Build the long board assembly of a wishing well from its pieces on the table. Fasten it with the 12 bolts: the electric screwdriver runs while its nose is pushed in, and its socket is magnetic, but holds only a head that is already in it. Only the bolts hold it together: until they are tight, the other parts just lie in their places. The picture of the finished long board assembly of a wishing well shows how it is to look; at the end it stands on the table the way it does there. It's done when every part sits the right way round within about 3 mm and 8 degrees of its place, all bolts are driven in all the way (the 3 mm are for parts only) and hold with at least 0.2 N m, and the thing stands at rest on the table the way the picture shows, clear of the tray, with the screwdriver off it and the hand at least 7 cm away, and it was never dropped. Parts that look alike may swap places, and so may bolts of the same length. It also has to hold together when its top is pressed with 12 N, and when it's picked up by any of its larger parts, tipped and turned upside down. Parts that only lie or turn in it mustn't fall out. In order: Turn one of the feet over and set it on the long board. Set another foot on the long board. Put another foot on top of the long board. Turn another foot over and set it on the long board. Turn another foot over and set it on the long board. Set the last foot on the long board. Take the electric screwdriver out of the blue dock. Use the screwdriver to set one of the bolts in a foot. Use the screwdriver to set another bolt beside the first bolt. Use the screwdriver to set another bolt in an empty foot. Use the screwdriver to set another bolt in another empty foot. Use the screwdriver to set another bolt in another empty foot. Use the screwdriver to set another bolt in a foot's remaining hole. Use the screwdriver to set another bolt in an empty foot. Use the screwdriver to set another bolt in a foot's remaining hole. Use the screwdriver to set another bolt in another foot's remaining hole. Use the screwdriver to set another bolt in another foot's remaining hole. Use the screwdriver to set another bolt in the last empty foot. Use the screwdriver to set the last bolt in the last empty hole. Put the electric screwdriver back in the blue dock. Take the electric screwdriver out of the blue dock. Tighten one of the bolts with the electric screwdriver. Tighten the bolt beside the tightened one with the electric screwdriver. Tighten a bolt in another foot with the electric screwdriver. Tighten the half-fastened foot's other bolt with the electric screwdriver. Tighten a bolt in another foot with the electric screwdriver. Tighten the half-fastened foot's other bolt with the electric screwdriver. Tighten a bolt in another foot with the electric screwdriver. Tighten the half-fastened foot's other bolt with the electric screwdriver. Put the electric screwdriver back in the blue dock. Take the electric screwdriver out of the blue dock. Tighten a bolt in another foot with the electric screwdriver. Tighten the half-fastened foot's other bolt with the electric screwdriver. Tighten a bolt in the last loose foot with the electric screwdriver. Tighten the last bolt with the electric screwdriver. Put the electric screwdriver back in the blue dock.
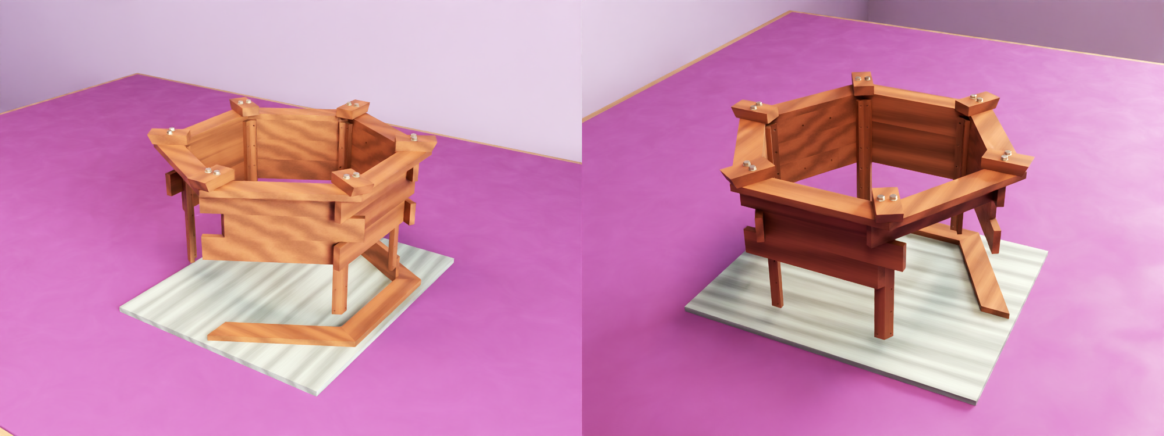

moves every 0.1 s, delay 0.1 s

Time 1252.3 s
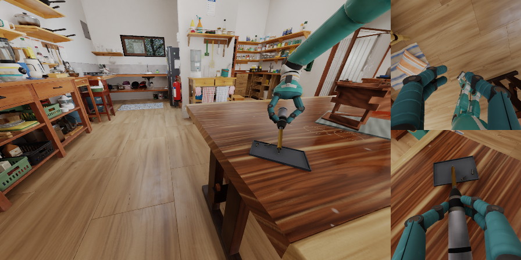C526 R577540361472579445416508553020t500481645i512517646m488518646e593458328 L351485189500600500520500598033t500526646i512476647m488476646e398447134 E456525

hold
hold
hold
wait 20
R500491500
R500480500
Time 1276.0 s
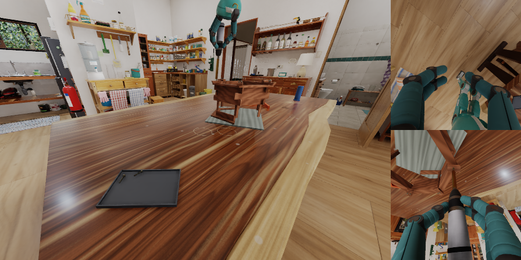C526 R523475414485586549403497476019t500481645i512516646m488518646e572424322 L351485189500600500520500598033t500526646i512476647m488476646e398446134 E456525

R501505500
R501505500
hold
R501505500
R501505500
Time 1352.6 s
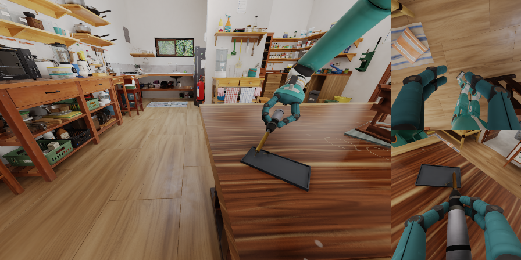C526 R564539352446568450423484562019t500481645i512515646m488518646e598452323 L351485189500600500520500598033t500526646i512476647m488476646e398446134 E456525

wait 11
R500499500
R500491500
R500480500
R499467500
R499458499
R499452499
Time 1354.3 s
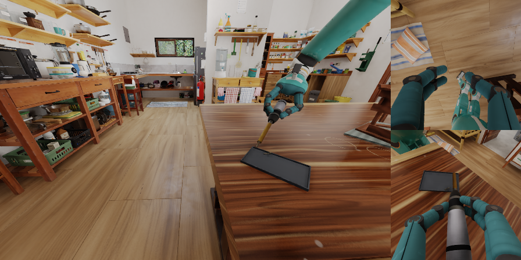C526 R564529352446568451423484562019t500481645i512515646m488518646e597446322 L351485189500600500520500598033t500526646i512476647m488476646e398446134 E456525

R499450500
R500451501m500477490e500477487
R501453501
R501459500
R500465500
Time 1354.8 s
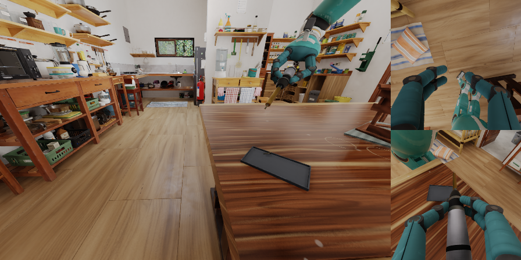C526 R564503352446568451423484562019t500481645i512515646m488518646e597431314 L351485189500600500520500598033t500526646i512476647m488476646e398446134 E456525

R499470500
R500476501
R500485501
hold
R500499500
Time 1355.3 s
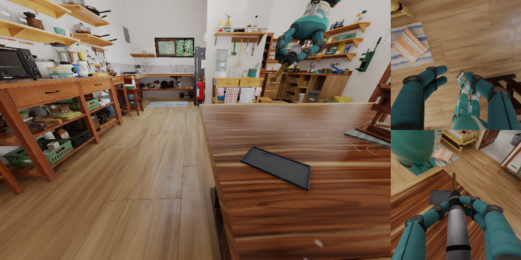C526 R564491352446568450423484562019t500481645i512515646m488518646e596425311 L351485189500600500520500598033t500526646i512476647m488476646e398446134 E456525

hold
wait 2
B499498497
B497495490
B494490482
B491485473
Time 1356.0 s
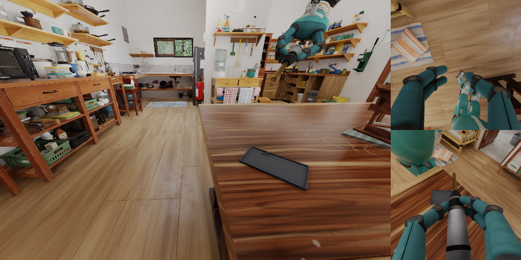C526 R564491352446568450423484562019t500481645i512515646m488518646e596425311 L351485189501600500520500598033t500526646i512476647m488476646e398446134 E456525

B488480465
B485476457
B482473451
B481471446
B479468441
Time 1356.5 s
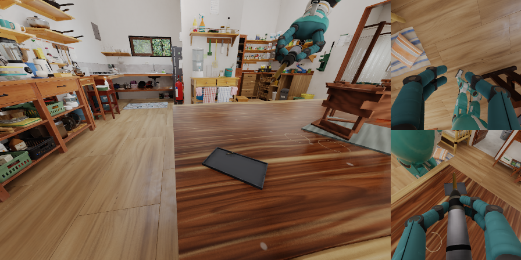C526 R564491352446568450423484562019t500481645i512515646m488518646e596425311 L351485189501600500520500598033t500526646i512476647m488476646e398446134 E456525

B478466437
B477465436
B476465435
B476465435
B477465435
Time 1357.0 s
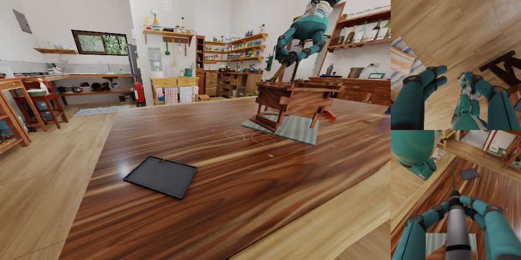C526 R564491352446568450423484562019t500481645i512515646m488518646e596425311 L351485189500600500520500598033t500526646i512476647m488476646e398446134 E456525

B478466438
B479469442
B481471446
B484474452
B486478459
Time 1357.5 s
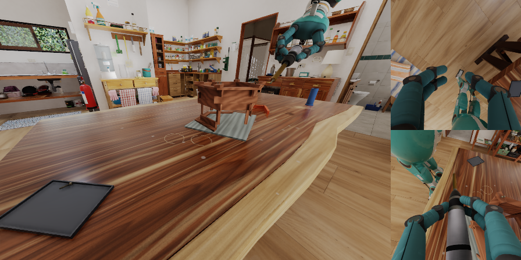C526 R564491352446568450423484562019t500481645i512515646m488518646e595425311 L351485189500600500520500598033t500526646i512476647m488476646e398446134 E456525

B488482466
B491486474
B494490482
B497495491
hold
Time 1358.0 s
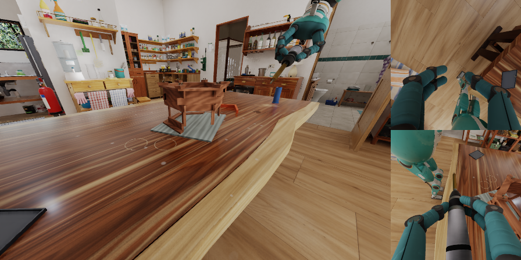C526 R564491352446568450423484562019t500481645i512515646m488518646e595425311 L351485189500600500520500598033t500526646i512476647m488476646e398446134 E456525

hold
hold
hold
hold
hold
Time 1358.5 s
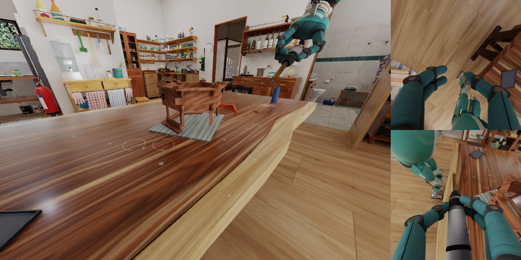C526 R564491352446568450423484562019t500481645i512515646m488518646e596425311 L351485189500600500520500598033t500526646i512476647m488476646e398446134 E456525

hold
hold
hold
hold
hold
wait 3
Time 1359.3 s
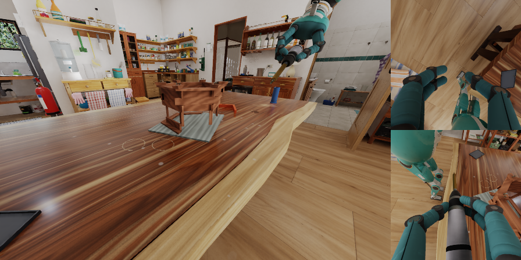C526 R564491352446568450423484562019t500481645i512515646m488518646e596425311 L351485189500600500520500598033t500526646i512476647m488476646e398446134 E456525

hold
hold
hold
hold
hold
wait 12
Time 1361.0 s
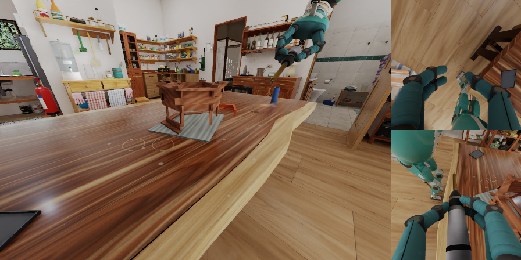C526 R564491352446568450423484562019t500481645i512515646m488518646e596425311 L351485189500600500520500598033t500526646i512476647m488476646e398446134 E456525

hold
hold
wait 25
R500495501
R498485502502500498500
R495474505505498495500
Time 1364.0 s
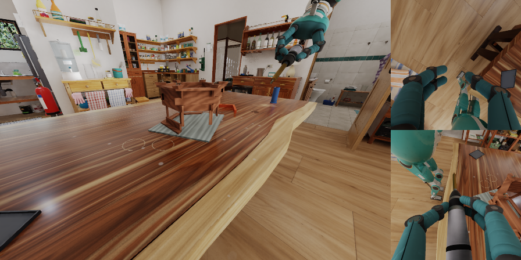C526 R564490352446568450423484562019t500481645i512515646m488518646e596425311 L351485189500600500520500598033t500526646i512476647m488476646e398446134 E456525

R488466510511496491500
R481465517516495487500
R476469522518493485500
R473474525519491486500
R471478526520489487500
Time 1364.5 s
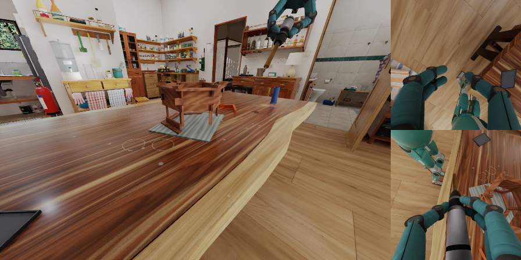C526 R557475360464586464416486552019t500481645i512515646m488518646e591417307 L351485189500600500520500598033t500526646i512476647m488476646e398446134 E456525

R470481524520487488500e484494505
R469483522520486489500e486496506
R471486522520484492500e487498505
R474489522519482494500e491502506
R478491522518481495500e495504507
